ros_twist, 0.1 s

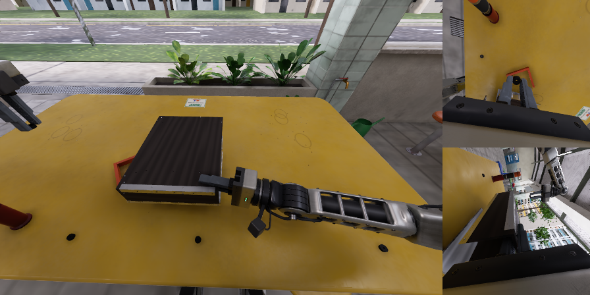R 323 42 160, 24 97 0, -6 2 100, 7. L 413 465 272, 0 0 -100, 100 0 0, 16. Base. Head 0 45. Camera 121 0 481, 71 0 -71, 0 -100 0

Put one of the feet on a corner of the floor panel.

right_twist: {linear: {x: 0.010, y: -0.010, z: -0.050}, angular: {x: 0.00, y: 0.00, z: 0.00}}
right_gripper: {position: 0.000}
left_twist: {linear: {x: 0.000, y: 0.000, z: 0.000}, angular: {x: 0.00, y: 0.00, z: 0.00}}
left_gripper: {position: 0.012}
cmd_vel: {linear: {x: 0.000, y: 0.000}, angular: {z: 0.00}}
head: {pan: 0.00, tilt: 0.00}
